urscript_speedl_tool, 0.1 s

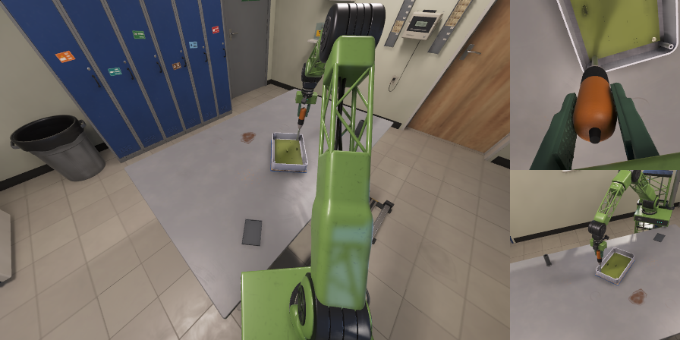R 288 537 978, 0 100 0, -99 0 11, 36. Base. Head -4 46. Camera 745, 0 72 70, 100 0 0

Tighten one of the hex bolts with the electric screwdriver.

speedl(in_tool([0.000, 0.000, 0.003, 0.00, 0.00, 0.00]), a=5)
rq_move(255)
set_base([0.000, 0.000, 0.00])
set_head([0.00, 0.00])
